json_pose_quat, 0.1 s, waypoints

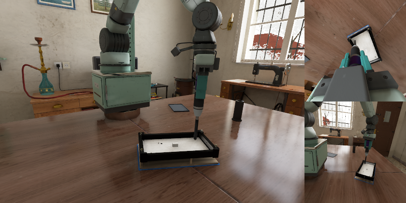R 451 88 197, 0 0 -100, 73 -68 0, 32. Camera 793 -322 307, -81 53 -27, 54 84 2
{"arm": {"position": [0.451, 0.088, 0.197], "rotation": [0.000, 0.917, 0.399, 0.000], "gripper": 0.032}}

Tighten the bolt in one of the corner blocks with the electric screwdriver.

{"arm": {"position": [0.452, 0.088, 0.213], "rotation": [0.002, 0.917, 0.399, -0.001], "gripper": 0.022}}
